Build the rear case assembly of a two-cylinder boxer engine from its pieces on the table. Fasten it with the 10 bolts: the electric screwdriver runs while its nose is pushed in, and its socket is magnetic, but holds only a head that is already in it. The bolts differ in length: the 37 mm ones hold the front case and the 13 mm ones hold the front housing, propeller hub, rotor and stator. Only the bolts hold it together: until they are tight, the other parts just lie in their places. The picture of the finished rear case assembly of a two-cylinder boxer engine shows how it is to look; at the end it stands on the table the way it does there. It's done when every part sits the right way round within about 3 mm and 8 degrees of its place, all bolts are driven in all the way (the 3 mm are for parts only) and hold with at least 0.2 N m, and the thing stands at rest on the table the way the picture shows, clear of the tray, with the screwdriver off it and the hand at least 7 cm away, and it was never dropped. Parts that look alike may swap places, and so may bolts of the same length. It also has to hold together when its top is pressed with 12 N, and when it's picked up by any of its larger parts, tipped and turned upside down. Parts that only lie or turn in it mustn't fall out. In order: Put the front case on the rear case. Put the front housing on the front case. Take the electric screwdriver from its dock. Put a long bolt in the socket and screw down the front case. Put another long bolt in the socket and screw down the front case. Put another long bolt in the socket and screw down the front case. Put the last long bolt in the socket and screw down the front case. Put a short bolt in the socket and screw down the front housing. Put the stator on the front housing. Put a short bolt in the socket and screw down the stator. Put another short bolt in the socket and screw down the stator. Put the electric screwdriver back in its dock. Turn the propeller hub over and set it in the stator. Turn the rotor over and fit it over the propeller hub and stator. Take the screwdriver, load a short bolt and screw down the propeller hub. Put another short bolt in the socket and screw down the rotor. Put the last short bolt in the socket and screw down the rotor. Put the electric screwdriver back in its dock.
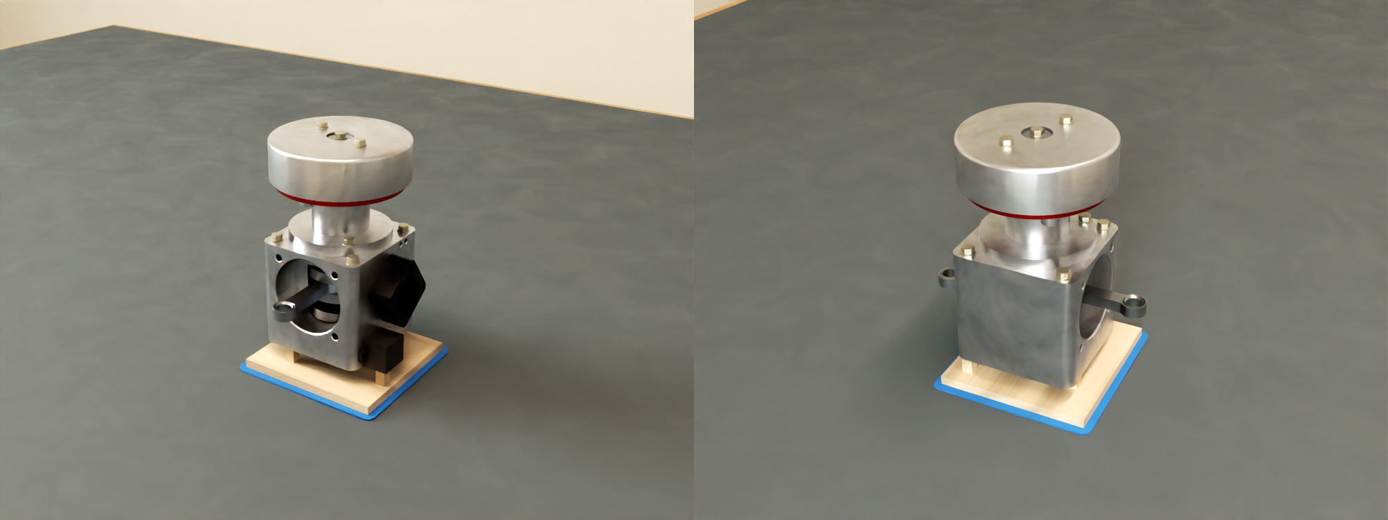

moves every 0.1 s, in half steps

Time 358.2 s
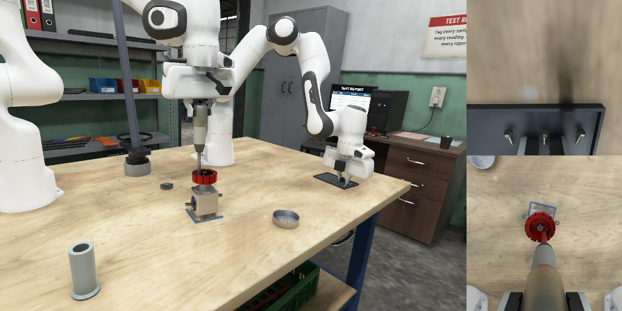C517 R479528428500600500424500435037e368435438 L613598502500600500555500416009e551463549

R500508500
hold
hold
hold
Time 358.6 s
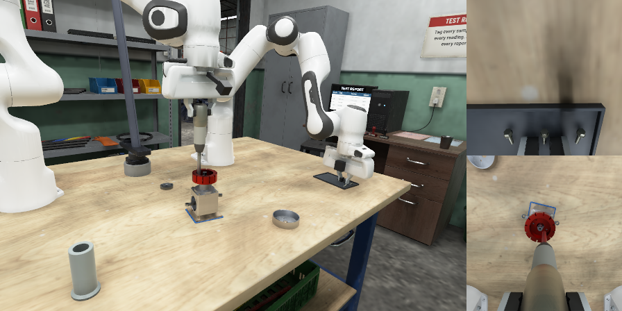C517 R479528428500600500424500434037e368435438 L613598502500600500555500416009e551463549

hold
hold
L500500500500498500491
hold
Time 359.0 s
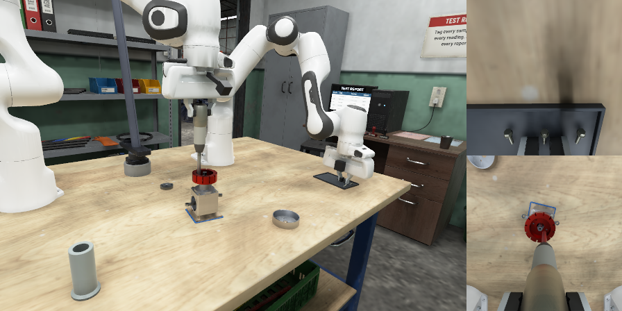C517 R479528428500600500424500434037e368435438 L613598502500600500555500417009e551463549

L500500500500500500500
hold
hold
hold
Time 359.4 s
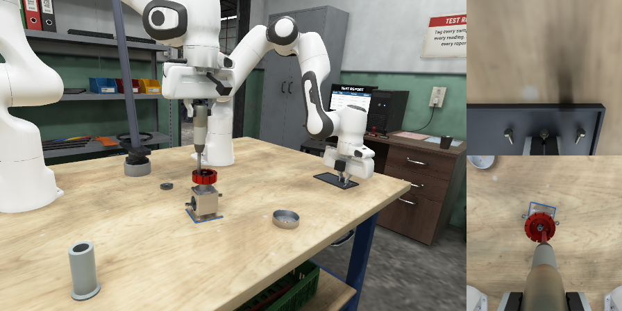C517 R479528428500600500424500434037e368435438 L613598502500600500555500417002e551463549

hold
hold
hold
hold
